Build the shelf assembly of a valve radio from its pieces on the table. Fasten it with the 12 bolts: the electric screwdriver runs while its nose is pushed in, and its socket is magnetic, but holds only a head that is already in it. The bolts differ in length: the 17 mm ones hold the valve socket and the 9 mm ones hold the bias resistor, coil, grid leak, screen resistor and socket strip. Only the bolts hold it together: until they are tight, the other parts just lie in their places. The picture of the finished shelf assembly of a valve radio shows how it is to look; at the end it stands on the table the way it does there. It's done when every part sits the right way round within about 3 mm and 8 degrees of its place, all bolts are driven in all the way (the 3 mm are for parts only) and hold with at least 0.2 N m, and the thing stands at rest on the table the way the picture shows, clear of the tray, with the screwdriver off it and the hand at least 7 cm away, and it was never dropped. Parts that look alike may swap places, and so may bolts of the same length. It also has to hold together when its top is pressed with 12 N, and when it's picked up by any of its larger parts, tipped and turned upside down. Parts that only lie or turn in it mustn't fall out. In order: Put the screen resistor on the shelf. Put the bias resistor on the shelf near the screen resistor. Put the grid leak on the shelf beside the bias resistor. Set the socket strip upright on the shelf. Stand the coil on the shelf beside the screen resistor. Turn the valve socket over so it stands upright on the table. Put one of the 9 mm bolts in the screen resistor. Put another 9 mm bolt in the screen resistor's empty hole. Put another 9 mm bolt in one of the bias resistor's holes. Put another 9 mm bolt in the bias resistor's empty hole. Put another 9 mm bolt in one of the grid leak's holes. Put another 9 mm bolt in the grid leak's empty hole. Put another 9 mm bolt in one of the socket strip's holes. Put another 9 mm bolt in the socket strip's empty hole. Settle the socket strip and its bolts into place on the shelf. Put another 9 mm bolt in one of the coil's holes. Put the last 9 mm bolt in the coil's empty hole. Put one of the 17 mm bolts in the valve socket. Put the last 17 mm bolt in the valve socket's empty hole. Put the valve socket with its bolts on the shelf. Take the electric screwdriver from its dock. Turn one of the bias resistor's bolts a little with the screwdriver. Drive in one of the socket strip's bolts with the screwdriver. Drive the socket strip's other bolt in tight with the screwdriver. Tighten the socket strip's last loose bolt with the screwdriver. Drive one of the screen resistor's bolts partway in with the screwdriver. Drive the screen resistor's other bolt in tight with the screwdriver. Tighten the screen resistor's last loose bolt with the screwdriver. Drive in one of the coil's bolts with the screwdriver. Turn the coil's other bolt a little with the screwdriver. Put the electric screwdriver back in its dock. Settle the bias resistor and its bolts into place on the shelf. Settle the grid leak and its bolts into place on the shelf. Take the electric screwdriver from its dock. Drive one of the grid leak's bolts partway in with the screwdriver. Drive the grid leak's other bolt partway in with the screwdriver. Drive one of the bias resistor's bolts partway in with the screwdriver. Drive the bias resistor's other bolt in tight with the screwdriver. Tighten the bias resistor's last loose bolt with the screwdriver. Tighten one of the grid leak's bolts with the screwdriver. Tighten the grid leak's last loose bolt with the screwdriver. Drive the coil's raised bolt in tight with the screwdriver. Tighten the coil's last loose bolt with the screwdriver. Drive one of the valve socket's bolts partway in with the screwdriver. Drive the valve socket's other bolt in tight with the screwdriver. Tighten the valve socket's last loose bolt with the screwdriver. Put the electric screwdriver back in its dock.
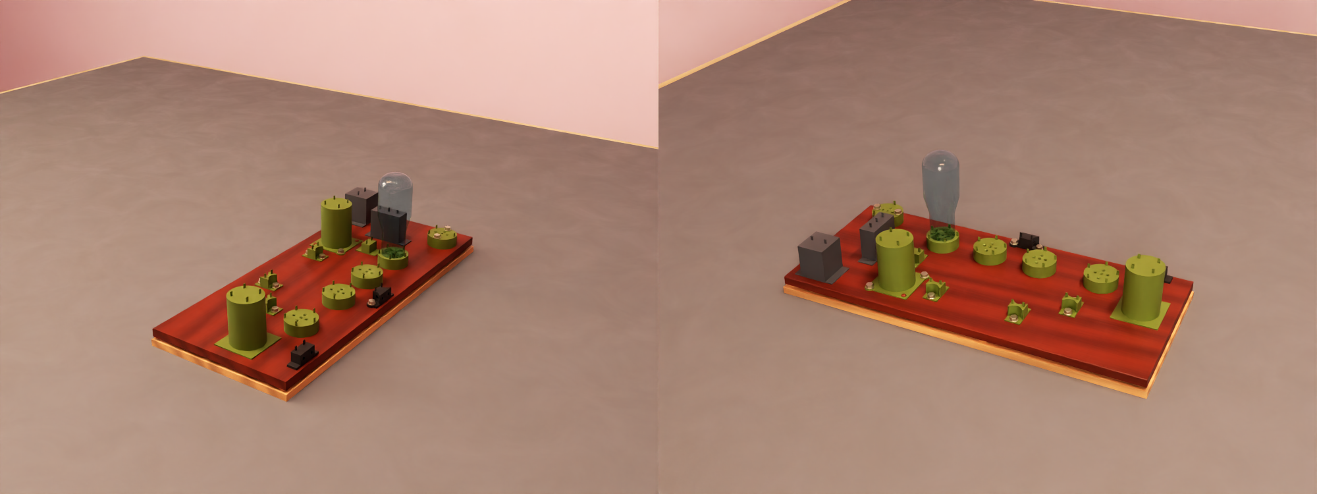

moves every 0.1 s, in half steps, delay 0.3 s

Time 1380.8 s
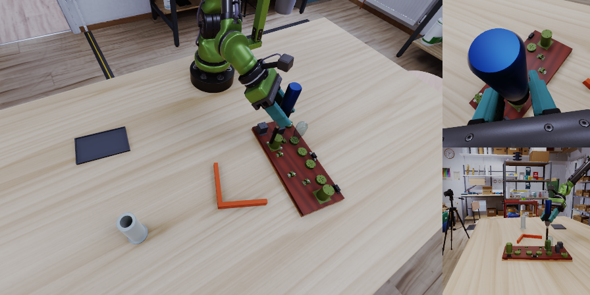C555 R550607350571565472464500407037e502516422

hold
hold
hold
hold
hold
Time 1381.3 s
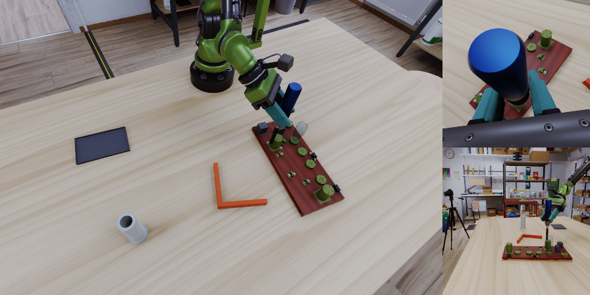C555 R550607350571565472464500407037e502516422

hold
hold
hold
hold
hold
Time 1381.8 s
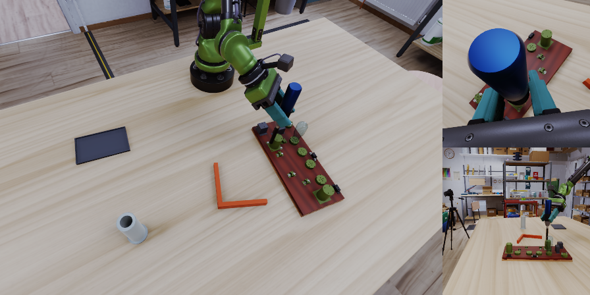C555 R550607350571565472464500407037e502516422

hold
hold
hold
hold
hold
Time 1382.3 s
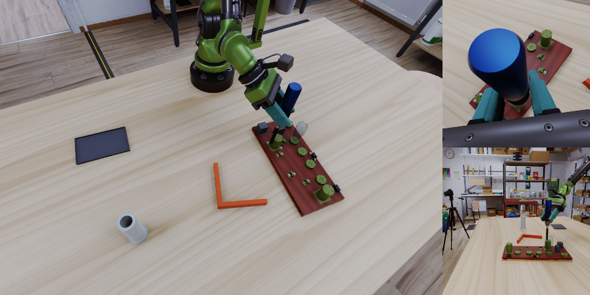C555 R550607350571565472464500407037e502516422

hold
hold
hold
hold
hold
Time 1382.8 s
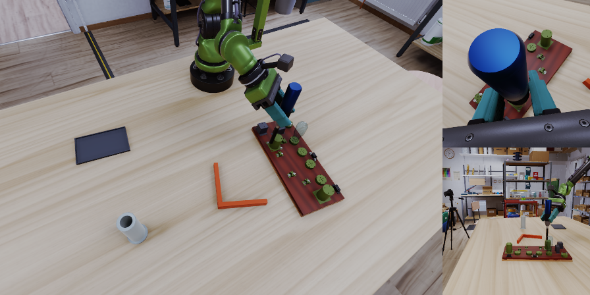C555 R550607350571565472464500407037e502516422

hold
hold
hold
hold
hold
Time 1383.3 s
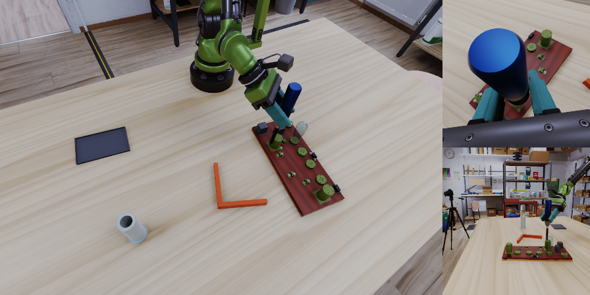C555 R550607350571565472464500407037e502516422

hold
hold
hold
hold
hold
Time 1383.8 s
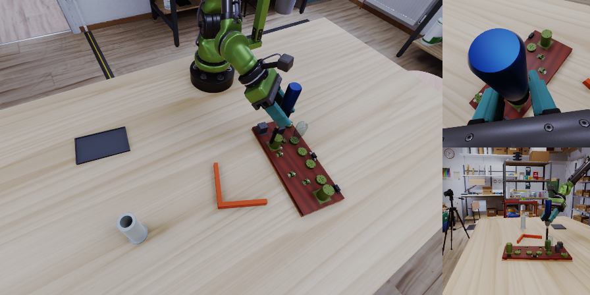C555 R550607350571565472464500407037e502516422

hold
hold
R497498499
R495496498
R494490497
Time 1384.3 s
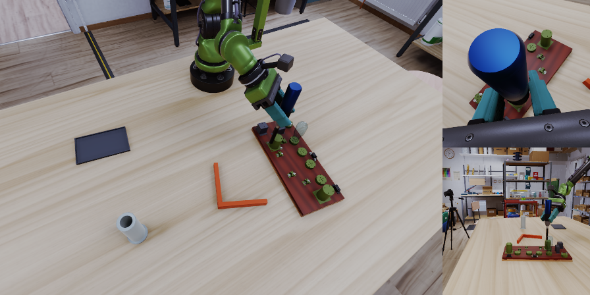C555 R550607350571565472464500407037e502516422

R494486497
hold
R498496501
R500498500
hold
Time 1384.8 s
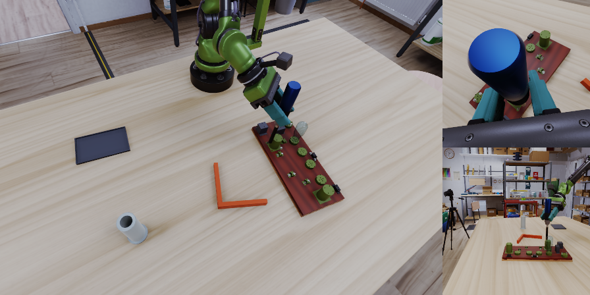C555 R549606350571565472464500407037e502516423

hold
hold
hold
hold
hold
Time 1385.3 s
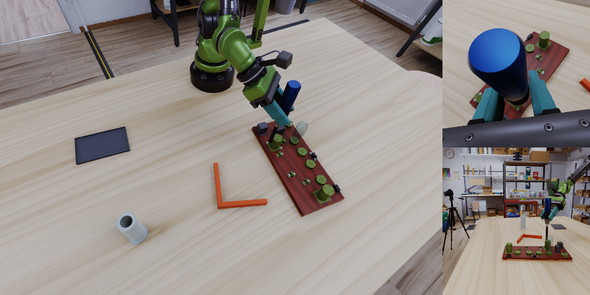C555 R549605350571565472464500407037e501516423

hold
hold
hold
hold
hold
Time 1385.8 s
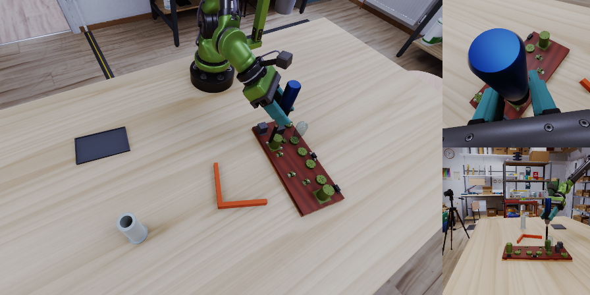C555 R549605350571565472464500407037e501516423

hold
hold
R500486500
R498472501
R489456492500502500500
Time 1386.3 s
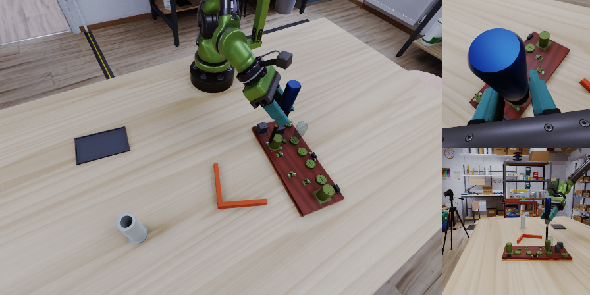C555 R549605350571565472464500407037e501516423

R476446481500504500500
R459440470500504500500
R448440463500504500500
R438446454500506500500
R432452446500508500500
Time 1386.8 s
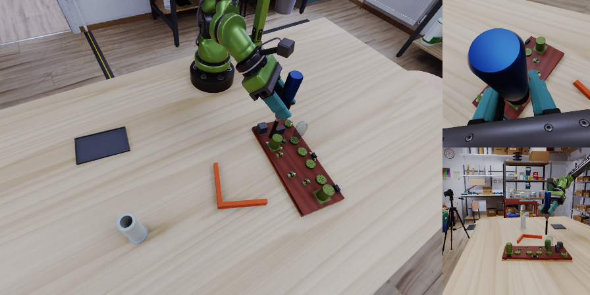C555 R547597348570565471462500407037e500516428

R427462442499508498500
R425470438499506498500
R424480437500506500500
R423488437498508501500
R424494439498508501500
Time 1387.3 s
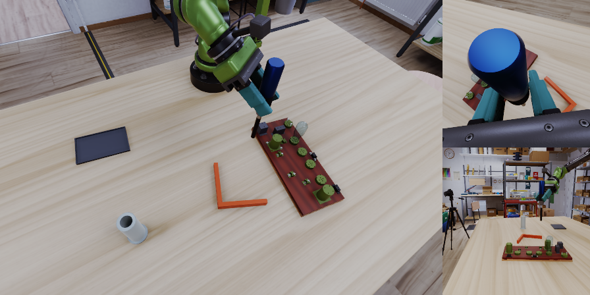C555 R529583335569565468457500410037e499516425

R424496439500508500500
R421496438499508498500
R418496438497508499500
R421498438498510501500
R424500439500510500500
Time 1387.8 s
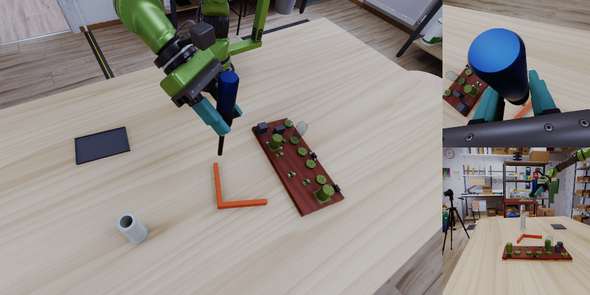C555 R508580318566565463452500413037e498520408

R426504440500508500500
R426508440498508501500
R426512440497508499500
R424516441497508499500
R427526442500508500500
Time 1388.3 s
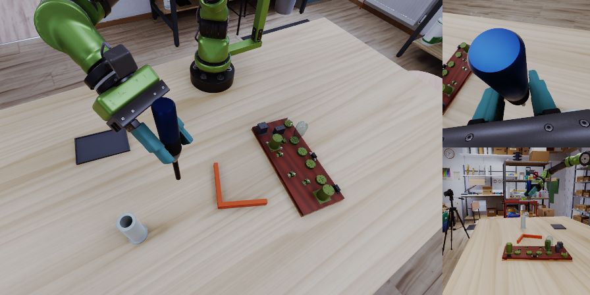C555 R487580302564565459445500416037e491530391

R431536444500508500500
R451556461497506499500
R474574478497504499500
R491578491
R497572499
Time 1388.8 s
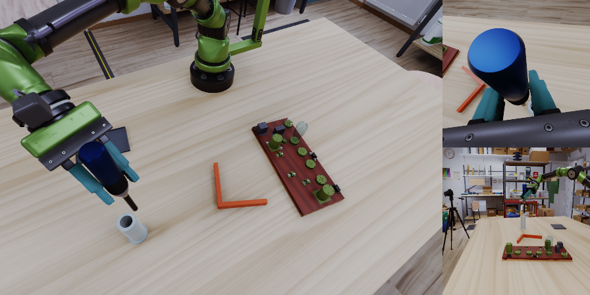C555 R467587286561565455440500420037e477547375

R500556500
R499544498
R499530498
R500518500
R501508502
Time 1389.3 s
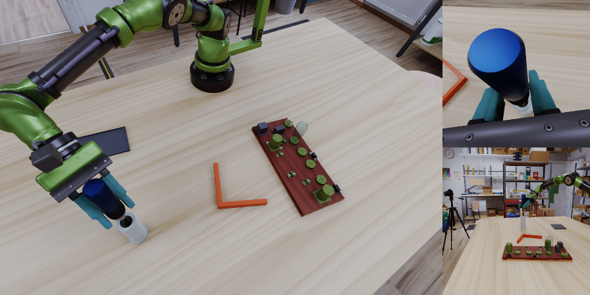C555 R463606283560565453439499421037e475554372

hold
hold
R500498500
hold
hold
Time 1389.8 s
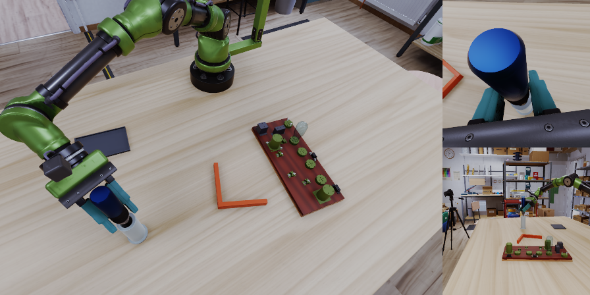C555 R463611283560565453439499421037e474556371

R500506500
R500514500
R500520500
R500518500
R500516500
R500514500500500500520
hold
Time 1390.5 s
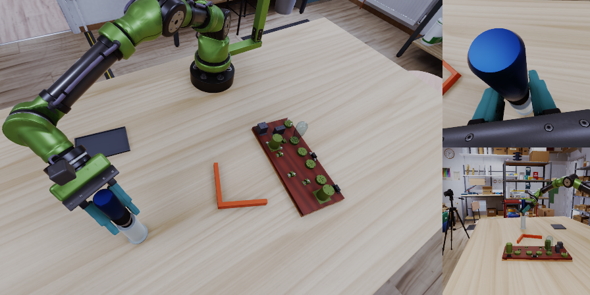C555 R463614283560565453439499421037e474557370

R500502500
hold
R498502501
hold
hold
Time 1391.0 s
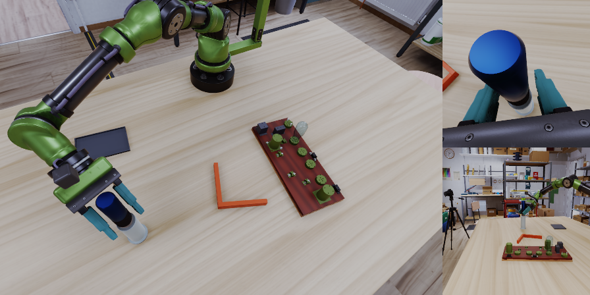C555 R464616283560564453439499421057e474558370

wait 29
R496500505
R486500512
R469500522
R454500532
R457496546501490502467
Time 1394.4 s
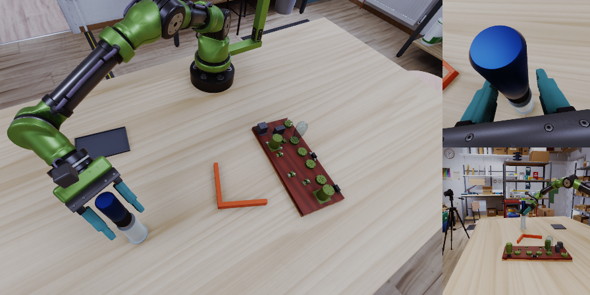C555 R463617284560565453439499421057e474558370

R478488560504470507500e489504504
R501486565507452512500
R517496568508442514500
R520504569506438515500
R525508566504436516500
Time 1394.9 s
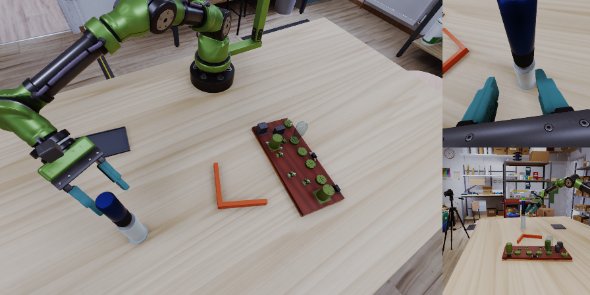C555 R454615296564568463451499413047e469557373

R528510564501434515500
R533514560501434515500
R539516554499434514500
R544512547496434514500
R550512541496434514500
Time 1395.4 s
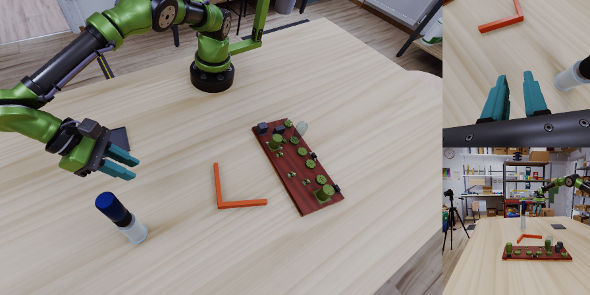C555 R460617314563578503506498400024e470556373

R554512537495434512500
R555510534494436510500e560468506
R555508529492438511500
R556508524491438509500
R555508522490438508500
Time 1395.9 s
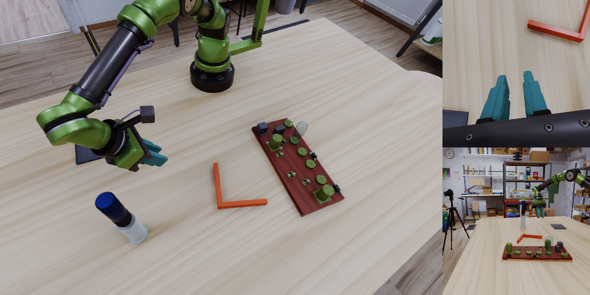C555 R473620325542585532563499422024e481549373

R555508522489438506500
R558508523489438504500
R557510526488438502500
R554512528487438500500
R551512527487438500500
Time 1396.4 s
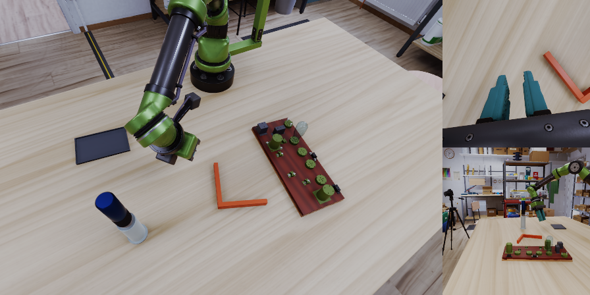C555 R488622332513591540595499470024e496540378

R549512528486436499500
R549512528486436496500
R549510528488438495500
R551510527488438495500
R553510526489438492500
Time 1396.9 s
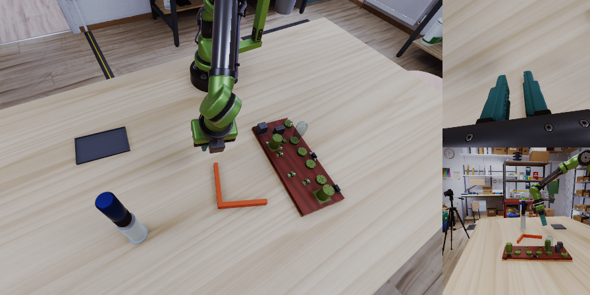C555 R502626339492596528596499530024e504531389

R556510527490438490500
R556510527492438489500
R558510527492438489500
R560508526493438488500
R560508526496438489500
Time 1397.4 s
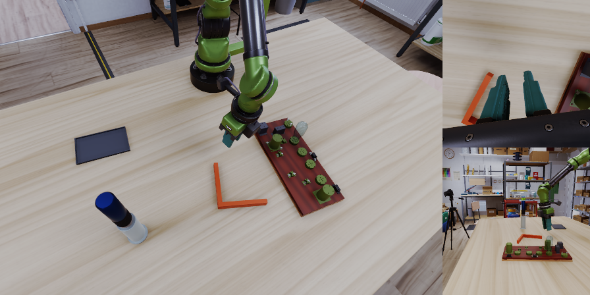C555 R517629347487599511562500578024e507525399

R560510526498438488500
R556514524500442487500
R549520519500452488500
R537526514501466493500
R524532507
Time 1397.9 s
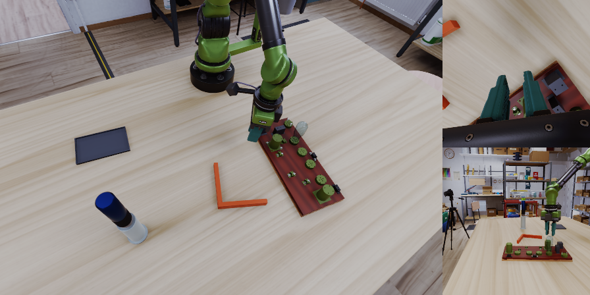C555 R533631354495600501508500600024e508522404

R515530503499496498500
R507522501
R504512500
hold
hold
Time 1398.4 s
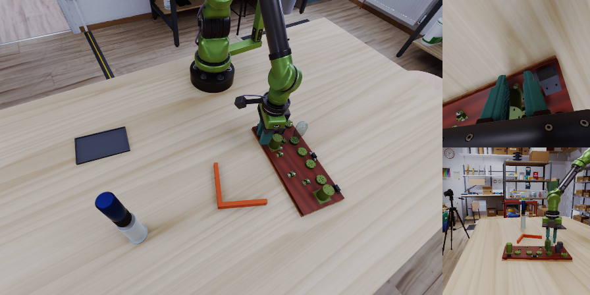C555 R541639356500600500487500599024e510524400

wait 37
R502504499
R505510497
R505512497
R504512500
R504508500
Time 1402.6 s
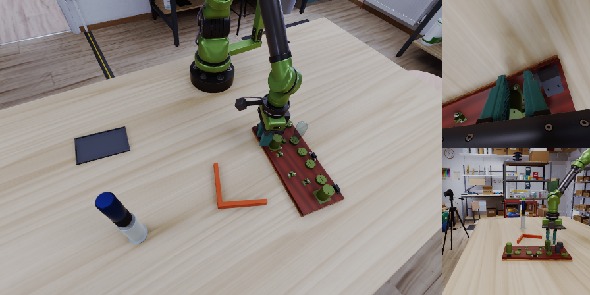C555 R541640356500600500487500599024e510525399

R503506501
hold
hold
hold
hold
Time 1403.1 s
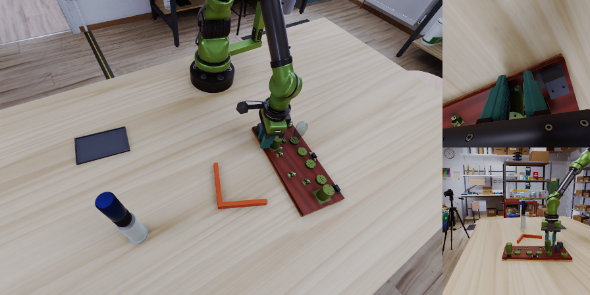C555 R543642356500600500487500599024e512526397

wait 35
R500500500500500500488
hold
hold
hold
hold
hold
R500500500500500500497
hold
hold
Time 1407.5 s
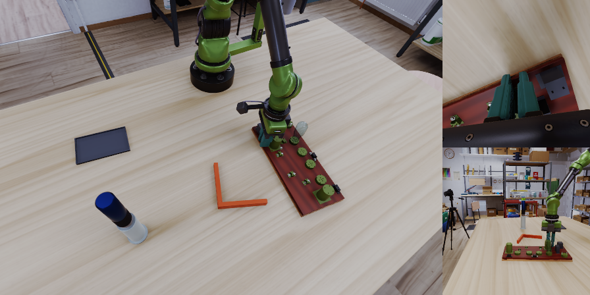C555 R543643356500600500487500599012e512526397

hold
hold
hold
hold
hold
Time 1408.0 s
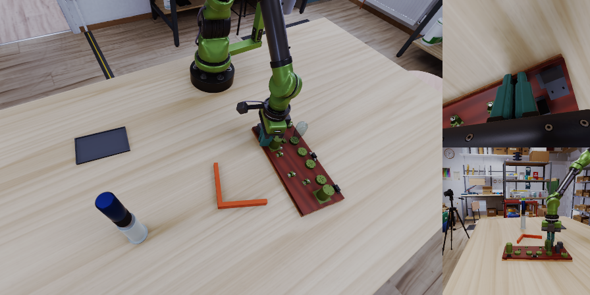C555 R543643356500600500487500599007e512526397

hold
hold
hold
hold
hold
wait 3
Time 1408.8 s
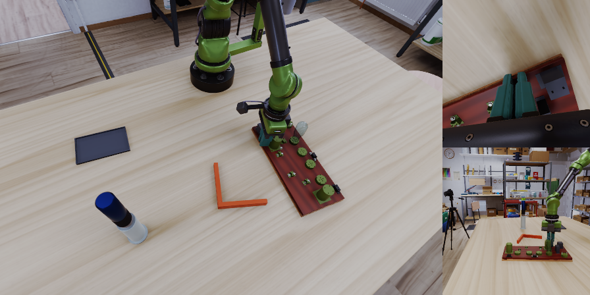C555 R543643356500600500487500599007e512526397

hold
hold
hold
hold
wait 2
R500500500500500500515
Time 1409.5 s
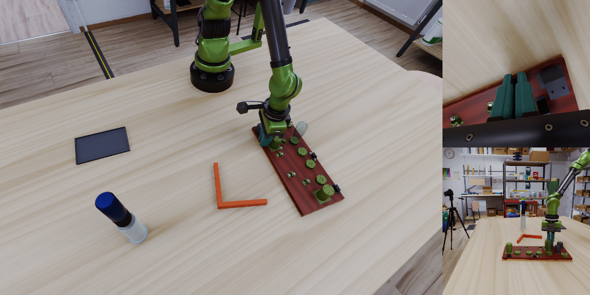C555 R543643356500600500487500599007e512526397

hold
hold
hold
hold
hold
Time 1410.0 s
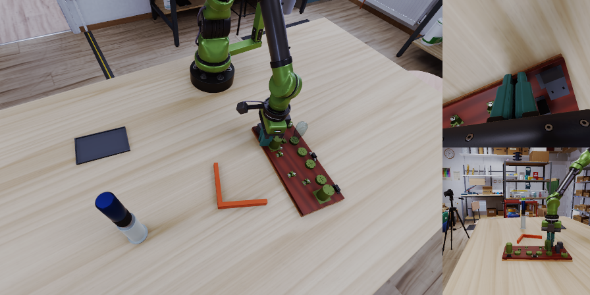C555 R543643356500600500487500599007e512526397

hold
hold
hold
hold
hold
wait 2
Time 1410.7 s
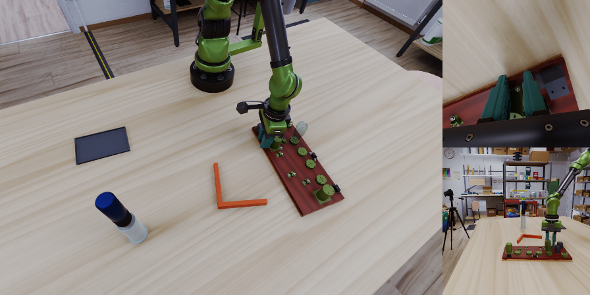C555 R543643356500600500487500599022e512526397

hold
hold
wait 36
R497490499
R496476497500500500504
R494466485500498500500
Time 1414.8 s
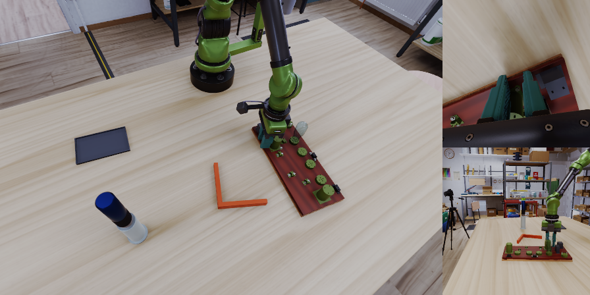C555 R543643356500600500487500599022e512526397

R492462465501494502500
R501474443501490502500
R514494426501484502500
R539506426500480500500
R564510438500480500500
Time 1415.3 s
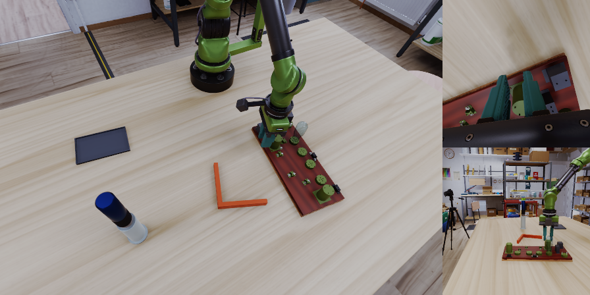C555 R541635351500600500484500599026e510525399

R572508452498482501500
R564506463497486499500
R551506472499488498500
R541510480500492500500
R527512487500494500500
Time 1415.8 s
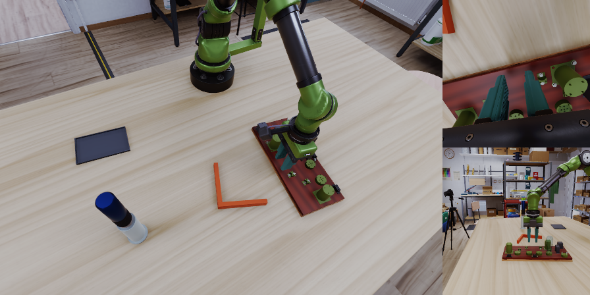C555 R555636334499600500468499595026e516535386

R513514495
R505510497
hold
hold
hold
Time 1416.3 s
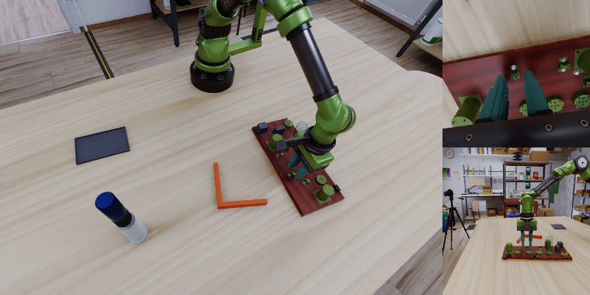C555 R563639330499600501462499593026e521541381

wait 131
R500500500500500500493
R500504500
R501512502
R501516502
R500512500500500500474
R500508500
hold
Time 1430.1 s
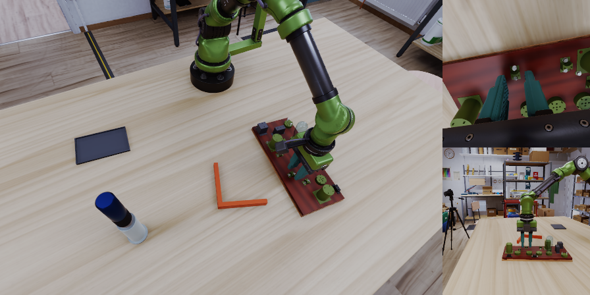C555 R563641330499600501462499593026e521542381

hold
hold
hold
hold
hold
